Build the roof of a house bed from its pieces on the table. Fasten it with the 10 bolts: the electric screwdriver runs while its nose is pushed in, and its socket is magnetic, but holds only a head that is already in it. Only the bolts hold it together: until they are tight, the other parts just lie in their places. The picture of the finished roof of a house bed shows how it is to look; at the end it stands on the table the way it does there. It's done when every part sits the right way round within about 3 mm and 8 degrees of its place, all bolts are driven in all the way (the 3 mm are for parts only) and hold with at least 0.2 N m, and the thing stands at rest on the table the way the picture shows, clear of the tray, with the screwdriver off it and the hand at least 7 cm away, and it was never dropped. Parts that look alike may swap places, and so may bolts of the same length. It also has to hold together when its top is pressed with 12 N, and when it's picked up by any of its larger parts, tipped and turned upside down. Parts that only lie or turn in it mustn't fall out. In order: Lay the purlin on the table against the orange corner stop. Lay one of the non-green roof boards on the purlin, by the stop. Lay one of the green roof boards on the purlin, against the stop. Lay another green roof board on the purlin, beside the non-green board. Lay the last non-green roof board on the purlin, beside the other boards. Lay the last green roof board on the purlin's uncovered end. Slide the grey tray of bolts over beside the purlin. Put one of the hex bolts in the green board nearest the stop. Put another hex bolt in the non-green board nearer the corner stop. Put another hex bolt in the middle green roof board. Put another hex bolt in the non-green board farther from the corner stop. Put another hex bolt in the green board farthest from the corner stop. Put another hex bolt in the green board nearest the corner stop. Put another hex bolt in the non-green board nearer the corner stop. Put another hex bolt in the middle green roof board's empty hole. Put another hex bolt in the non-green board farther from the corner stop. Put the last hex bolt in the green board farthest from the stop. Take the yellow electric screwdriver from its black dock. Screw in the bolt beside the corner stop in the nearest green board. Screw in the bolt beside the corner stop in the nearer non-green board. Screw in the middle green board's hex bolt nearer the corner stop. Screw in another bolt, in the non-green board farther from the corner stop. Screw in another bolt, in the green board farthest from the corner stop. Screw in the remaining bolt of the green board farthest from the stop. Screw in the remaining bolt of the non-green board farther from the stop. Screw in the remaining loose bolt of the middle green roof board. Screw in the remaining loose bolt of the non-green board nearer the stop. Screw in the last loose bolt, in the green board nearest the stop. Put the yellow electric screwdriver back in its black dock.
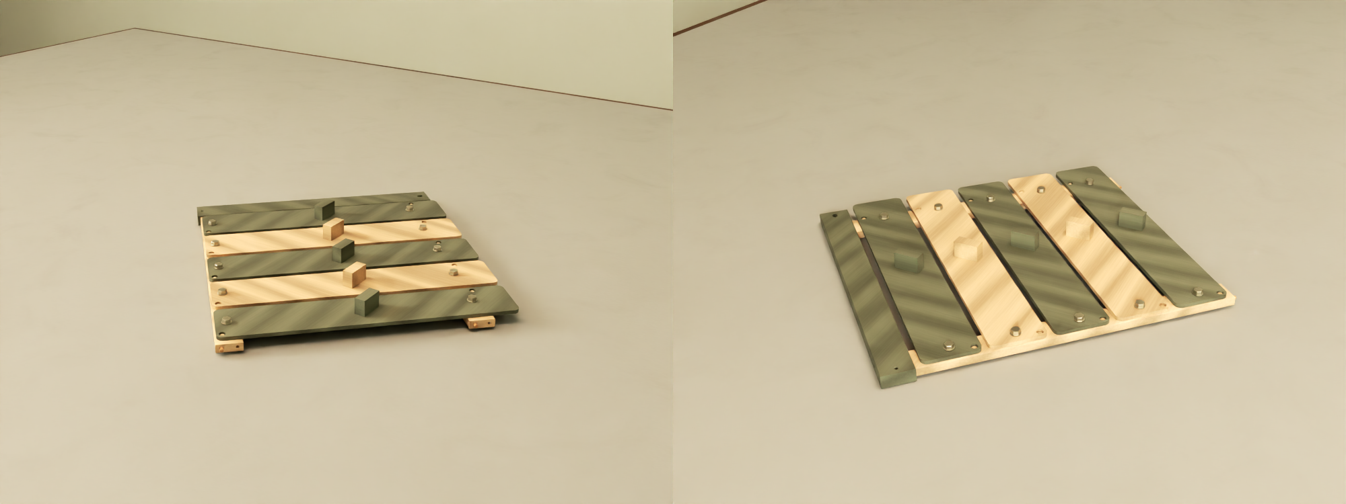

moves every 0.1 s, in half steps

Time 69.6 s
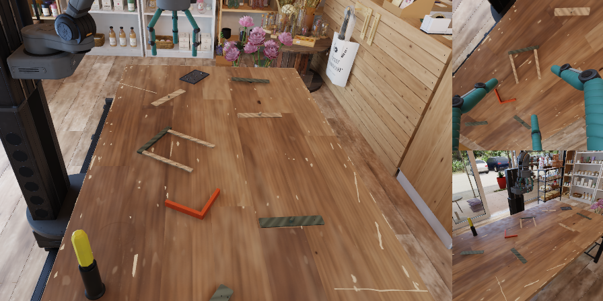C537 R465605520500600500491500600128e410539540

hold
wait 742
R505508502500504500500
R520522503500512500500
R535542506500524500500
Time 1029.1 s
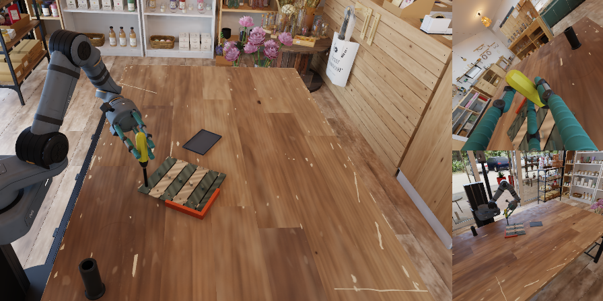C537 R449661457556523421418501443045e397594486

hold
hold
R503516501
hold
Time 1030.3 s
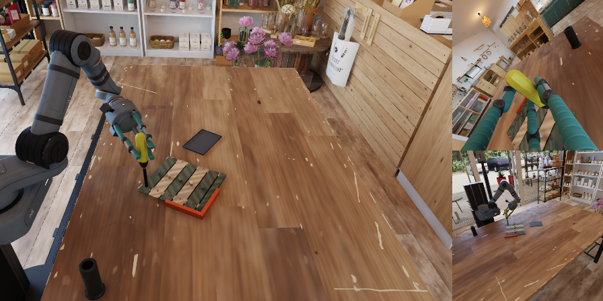C537 R449661457556523421418502443045e397595486

hold
hold
R503516501
R503518501
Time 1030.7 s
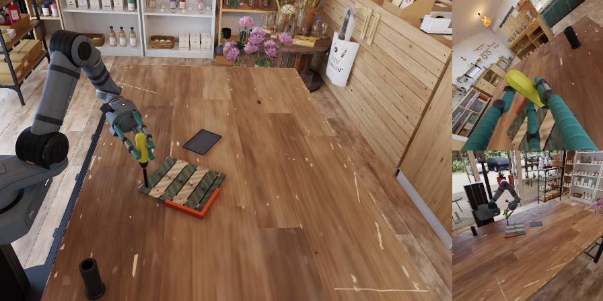C537 R449661457556523421418501443045e397595486

hold
hold
R503516501
hold
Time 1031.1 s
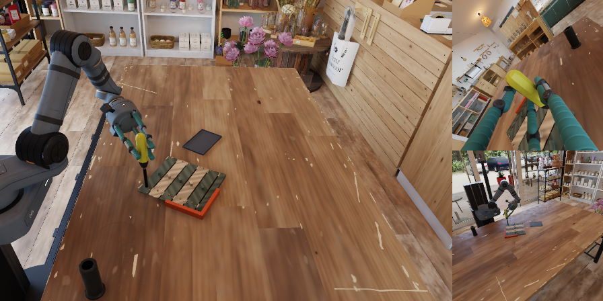C537 R449661457556523421418501443045e397595486

hold
R502516499
hold
R502518499
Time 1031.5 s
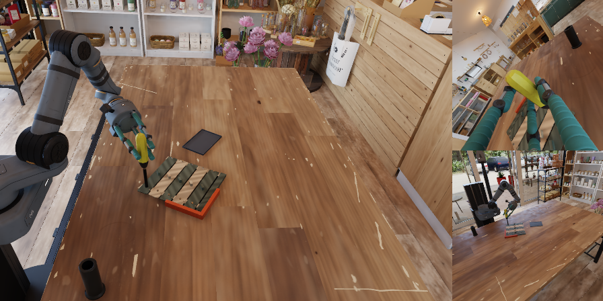C537 R449661457556523421418502442045e397595486

hold
hold
hold
hold
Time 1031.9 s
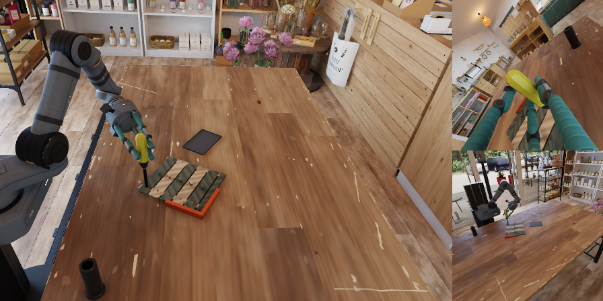C537 R449661457556523421418502443045e397595486

hold
hold
hold
hold
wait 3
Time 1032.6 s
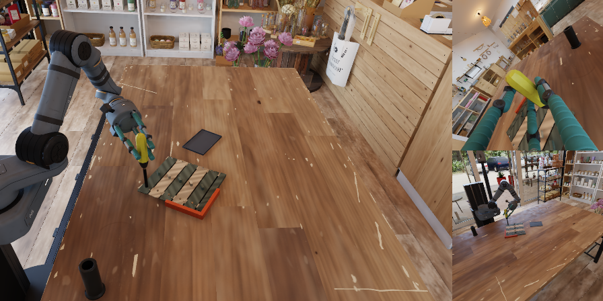C537 R449661457556523421418502443045e397595486

hold
hold
hold
hold
